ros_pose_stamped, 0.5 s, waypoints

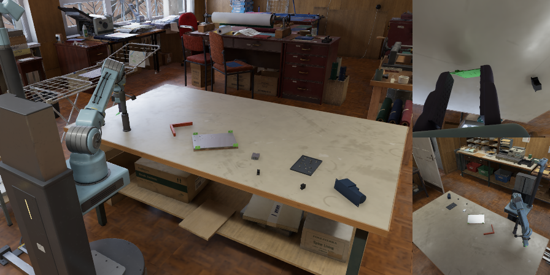R 599 356 821, -2 4 -100, -82 -57 0, 35. Base. Camera -699 -1091 1543, 76 48 -44, 53 -85 -2
pose: {position: {x: 0.5988, y: 0.3556, z: 0.8211}, orientation: {x: -0.885, y: 0.464, z: 0.018, w: 0.011}}
gripper: {position: 0.0350}
base: {forward: 0.0000, left: 0.0000, turn_left: 0.000}

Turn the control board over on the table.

pose: {position: {x: 0.5662, y: 0.3897, z: 0.8264}, orientation: {x: -0.854, y: 0.446, z: -0.237, w: -0.122}}
gripper: {position: 0.0322}
base: {forward: 0.0000, left: -0.0001, turn_left: 0.000}
